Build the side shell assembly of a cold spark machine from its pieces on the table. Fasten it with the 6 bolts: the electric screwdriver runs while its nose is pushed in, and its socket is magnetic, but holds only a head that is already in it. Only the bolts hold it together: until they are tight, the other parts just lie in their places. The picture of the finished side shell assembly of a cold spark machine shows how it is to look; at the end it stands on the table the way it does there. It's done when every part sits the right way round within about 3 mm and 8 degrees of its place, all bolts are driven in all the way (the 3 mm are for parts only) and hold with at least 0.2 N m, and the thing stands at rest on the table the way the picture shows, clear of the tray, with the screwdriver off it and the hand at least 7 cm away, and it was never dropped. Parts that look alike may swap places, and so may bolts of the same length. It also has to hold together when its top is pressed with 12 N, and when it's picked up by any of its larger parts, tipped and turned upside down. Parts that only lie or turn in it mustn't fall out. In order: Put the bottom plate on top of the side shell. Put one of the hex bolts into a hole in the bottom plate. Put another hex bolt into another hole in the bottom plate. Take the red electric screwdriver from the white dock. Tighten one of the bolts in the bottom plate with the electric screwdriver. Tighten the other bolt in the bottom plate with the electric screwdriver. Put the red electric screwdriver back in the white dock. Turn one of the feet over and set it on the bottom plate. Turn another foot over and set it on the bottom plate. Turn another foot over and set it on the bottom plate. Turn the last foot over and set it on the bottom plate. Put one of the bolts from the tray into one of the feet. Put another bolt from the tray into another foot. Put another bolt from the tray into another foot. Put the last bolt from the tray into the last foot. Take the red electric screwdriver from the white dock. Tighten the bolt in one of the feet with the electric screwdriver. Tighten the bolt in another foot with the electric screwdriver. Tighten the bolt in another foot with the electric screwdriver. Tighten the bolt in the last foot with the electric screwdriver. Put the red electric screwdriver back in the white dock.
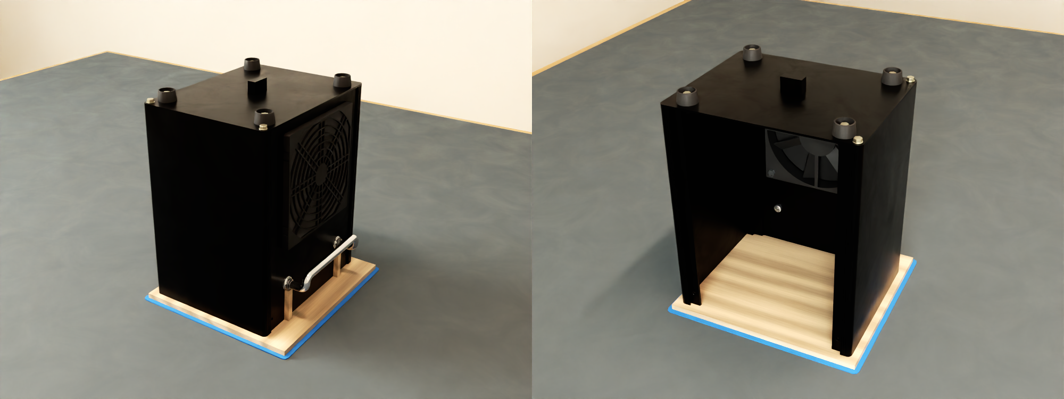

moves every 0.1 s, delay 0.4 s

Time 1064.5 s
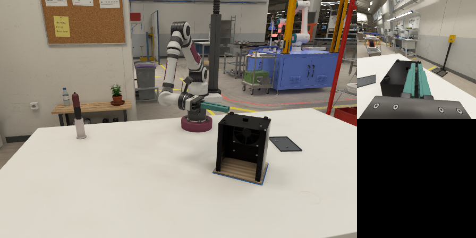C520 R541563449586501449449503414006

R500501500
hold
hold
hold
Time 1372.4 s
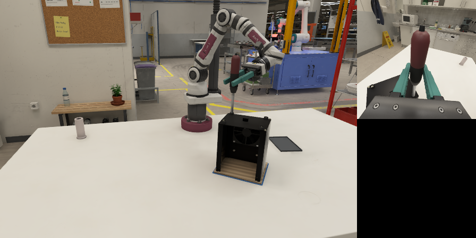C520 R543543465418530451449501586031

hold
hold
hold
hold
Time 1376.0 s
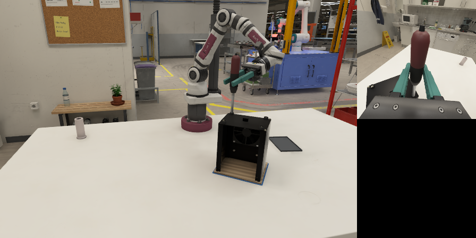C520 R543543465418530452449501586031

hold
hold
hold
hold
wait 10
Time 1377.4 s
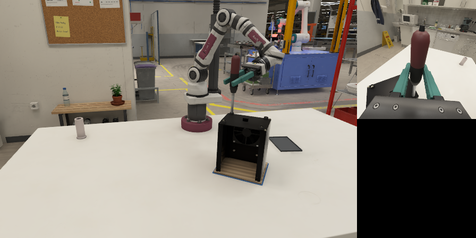C520 R543543465418530452449501586031

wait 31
R500499500
R500496500
R500490500
R499484499
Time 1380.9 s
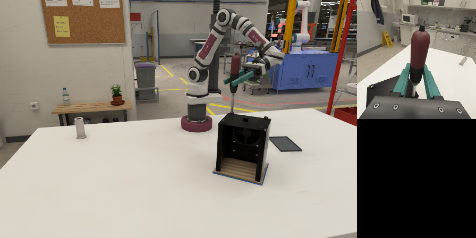C520 R543543465418530452449501586031

R494482491500500499500
R487484482499500498500
R481491474498500496500
R478498469498500495500
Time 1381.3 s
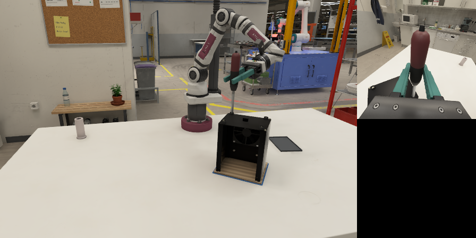C520 R543539465418531452449501586031

R478504469498500495500
R481507471498499495500
R485508477498499496500
R488508484
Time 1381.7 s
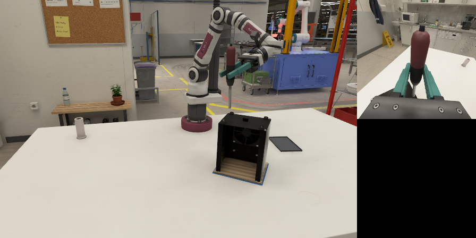C520 R535535454419535452451505587031

R494507491499499499500
R499505497
hold
hold
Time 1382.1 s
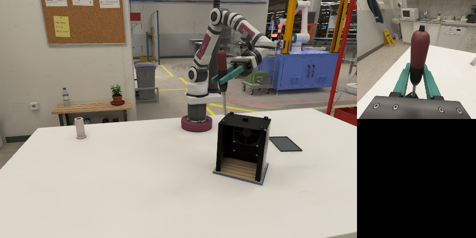C520 R528538444421538451451509587031

R500500500
hold
hold
hold
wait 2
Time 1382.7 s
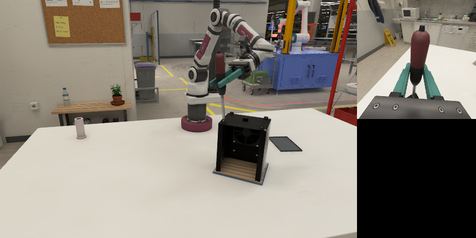C520 R528540444422538450450510586031

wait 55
R500500500
R500501500
R500502500
R500502500
hold
hold
hold
hold
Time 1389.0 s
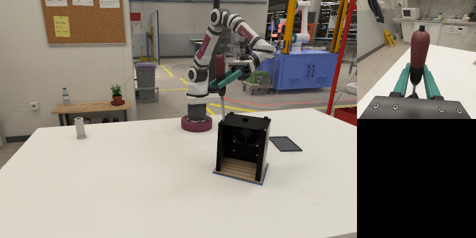C520 R528541444422538450450510586031

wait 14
R500501500
R501504500
hold
R500501500
hold
hold
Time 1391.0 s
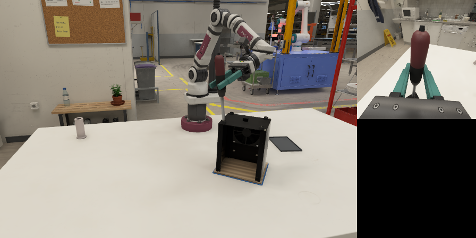C520 R528542443422538450450510586031

hold
hold
hold
hold
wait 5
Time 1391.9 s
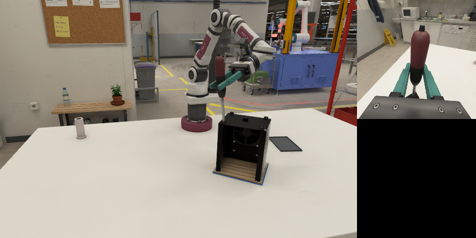C520 R528542444422538451450510586031

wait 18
R501500500500500501500
R503500500501500503500
R505500499502500504500
R507501498502500505500
R507502497502500506500
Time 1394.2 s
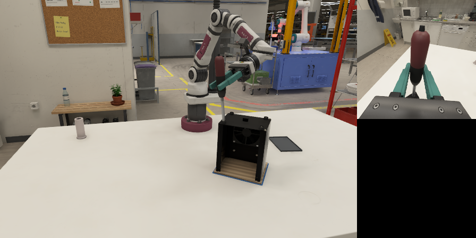C520 R528542444422538451450510586031

R507501497502500505500
R505501498501500504500
R503502499
hold
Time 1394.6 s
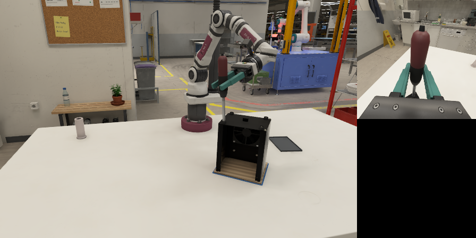C520 R530541443419533451450504586031

R500503500
R500503500
R500503500
hold
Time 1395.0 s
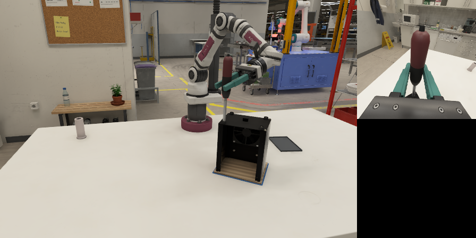C520 R532542442417530452450500587031

R500503500
hold
R500503500
hold
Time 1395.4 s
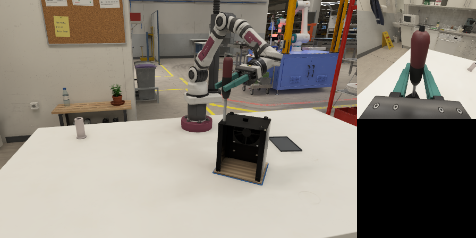C520 R532542442418530452450500586031

R500504500
hold
hold
hold
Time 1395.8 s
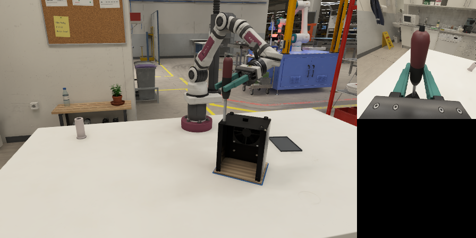C520 R532542442418530452450501586031

hold
hold
hold
hold
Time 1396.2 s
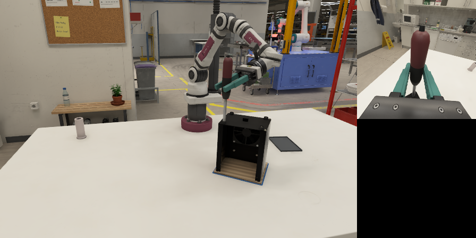C520 R532542442418530452450501586031

hold
hold
hold
hold
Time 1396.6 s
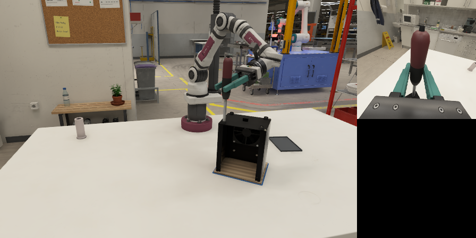C520 R532543442418530452450501586031

hold
hold
hold
hold
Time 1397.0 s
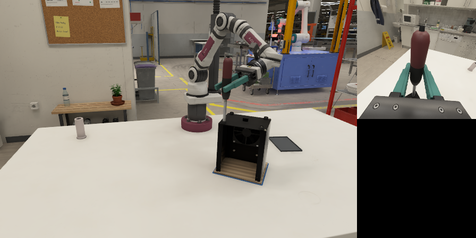C520 R532543442418530452450501586031

hold
hold
hold
hold
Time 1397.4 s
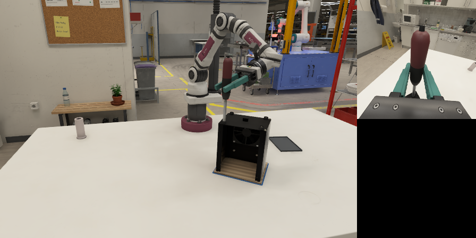C520 R532543442418530452450501586031

hold
hold
hold
hold
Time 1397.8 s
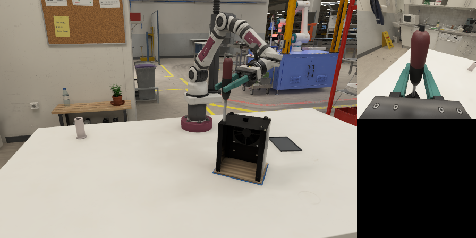C520 R532543442418530452450501586031

hold
hold
hold
hold
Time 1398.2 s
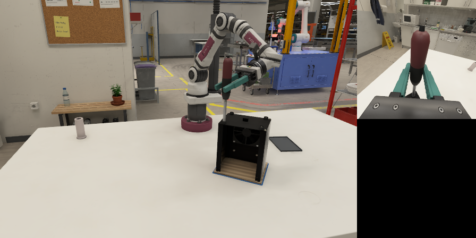C520 R532543442418530452450501586031

hold
hold
hold
hold
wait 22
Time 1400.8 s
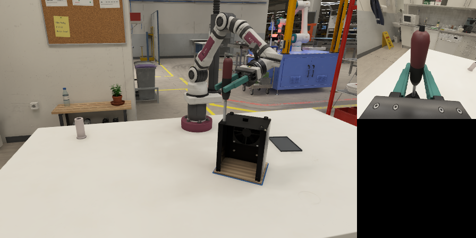C520 R532543442418530452450501586031

hold
hold
hold
hold
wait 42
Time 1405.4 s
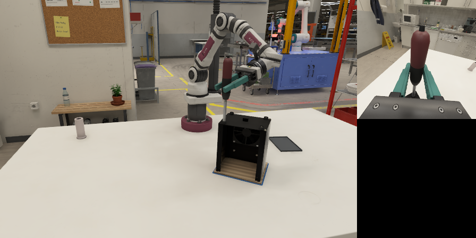C520 R532543442418530452450501587031

hold
hold
hold
hold
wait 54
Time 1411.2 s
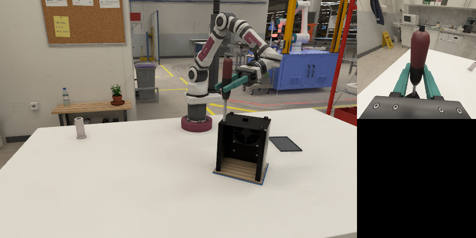C520 R532543442418530452450501587031

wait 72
R500501500
R500499500
R500495500
R500489500
R495483502
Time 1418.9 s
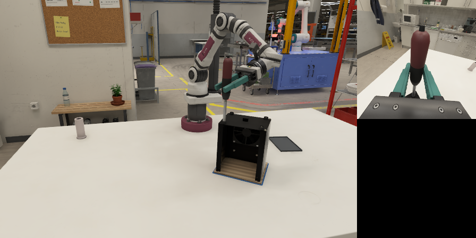C520 R532543442418530452450501586031

R483481510500502500500
R470483518500504500500
R459488524500505501500
R453494527500507501500
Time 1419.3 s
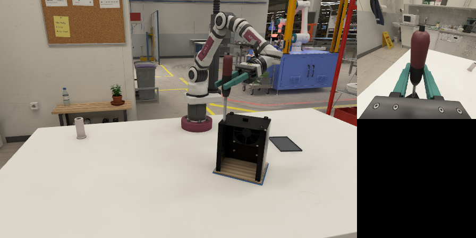C520 R531538443418531452450501587031

R452498528500508500500
R452501529500508500500
R453501528500509500500
R453501527500510500500
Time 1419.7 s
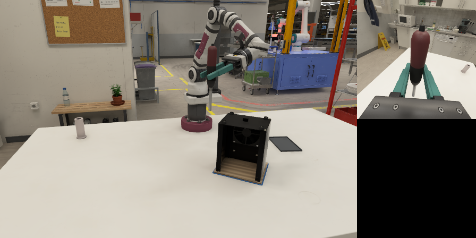C520 R515533452415530457455501589031

R452503526500510501500
R451504527500509501500
R451506527500510500500
R451507526500510500500
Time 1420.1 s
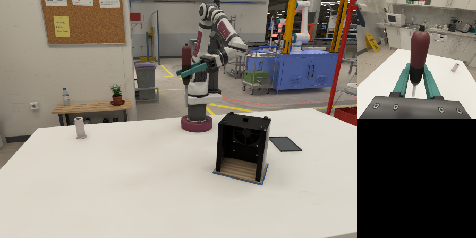C520 R494534464410530468466501594031

R452508526500510500500
R452509526500510500500
R452509526500511501500
R452508527500511501500
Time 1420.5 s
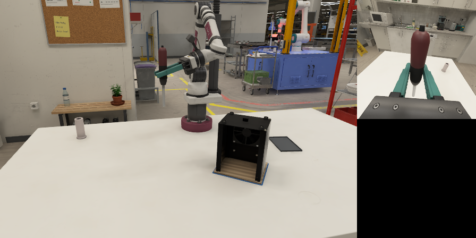C520 R472537475407530480480501598031

R454509527500510500500
R456510527500510500500
R455511526500510500500
R454510526500510501500
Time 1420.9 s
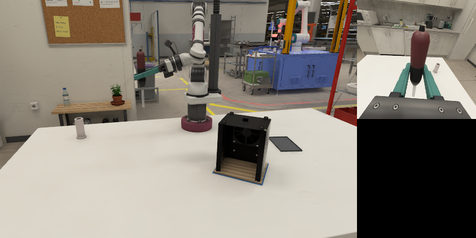C520 R450541486405530495495501600031

R453509526500510501500
R453510526500509500500
R453511526500509500500
R453511526500509501500
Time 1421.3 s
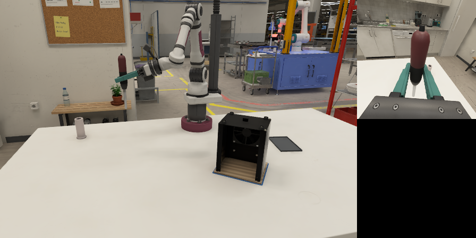C520 R430546498405530509509501600031

R454511526500508501500
R454510526500508500500
R453509526500507500500
R453509526500507501500
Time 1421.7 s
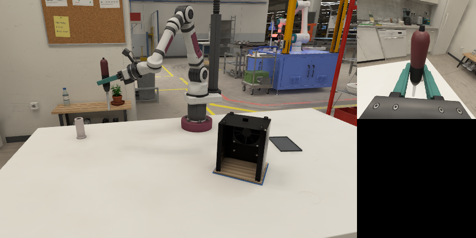C520 R409550509407530522523501597031

R453511525500507501500
R455513524500506501500
R460516522500504501500
R468519518500503501500
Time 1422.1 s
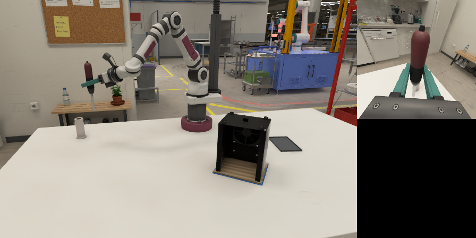C520 R388555520410530532534500594031

R483523510
R496525503
R500527501
R500529501
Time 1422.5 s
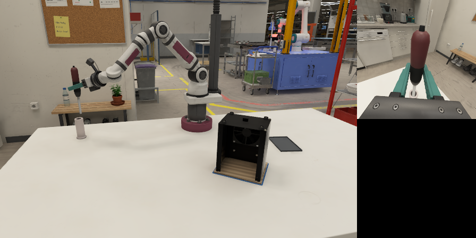C520 R371562530413530539541500591031

R500529500
R500528500
R500526500
R500522500
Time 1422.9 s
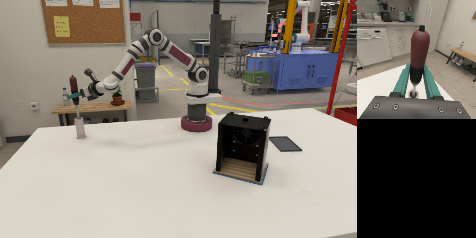C520 R370574531413529539541501591031

R500515500
R500509500
R500505500
R500503500
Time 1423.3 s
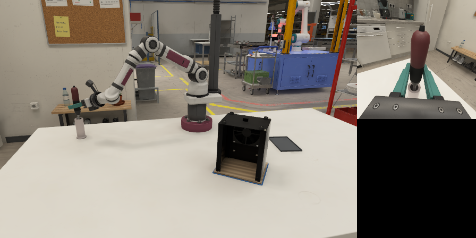C520 R369584531413529540542501591031

R500503500
R501503500
R501502500
R500502499
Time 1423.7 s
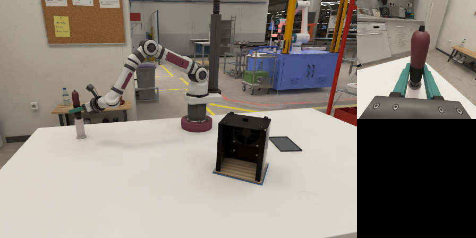C520 R369589531413529539541501591031

R499502499
R500502500
hold
hold
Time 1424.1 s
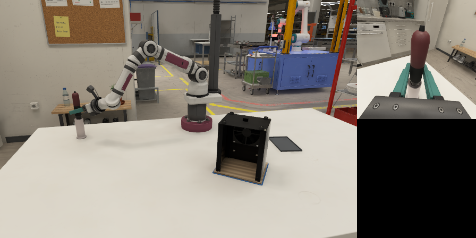C520 R370590531413529539541501591031

hold
hold
hold
hold
R500500501500500500517
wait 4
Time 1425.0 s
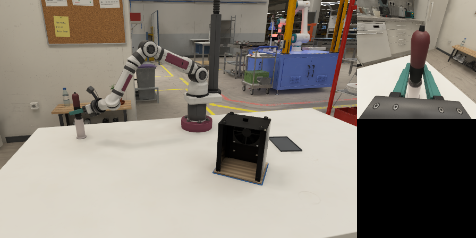C520 R370591531413530539541501591031

R502499498
R505498497
R512496495
R520494491
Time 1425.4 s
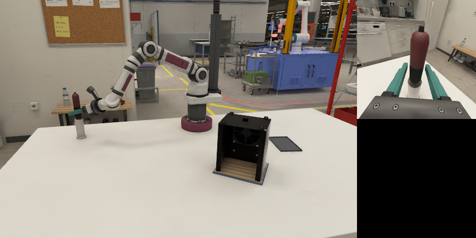C520 R369590531413530539541501591048

R524492489
R525491489
R521493491
R515495494
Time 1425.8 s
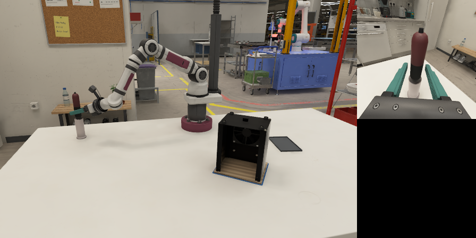C520 R373589529413530539541501591048

R508497497
hold
hold
hold
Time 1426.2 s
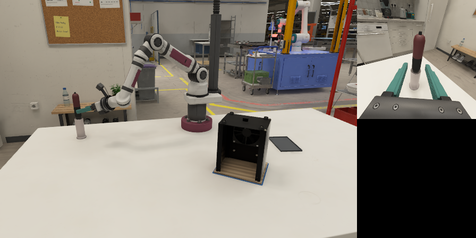C520 R384585525413529539541501591048

hold
hold
hold
hold
